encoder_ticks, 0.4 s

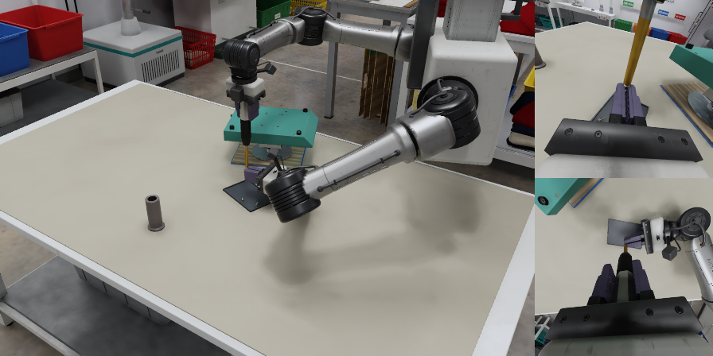R joints 96 11 -92 82 97 -96 3, 541 6 276, -4 -10 -99, -92 38 0, 28. L joints 66 23 -116 103 -36 -75 -64, 538 20 82, 95 -30 -6, -30 -96 0, 3. Torso joints 310. Base. Camera 228 1299 899, 17 -83 -53, -98 -19 -1
3142,2171,998,2976,3147,956,2085,28,2803,2312,731,3219,1638,1190,1325,3,310,0,0,2048

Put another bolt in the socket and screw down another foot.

3141,2170,991,2974,3150,958,2082,0,2800,2310,730,3213,1631,1189,1330,6,314,0,0,2048
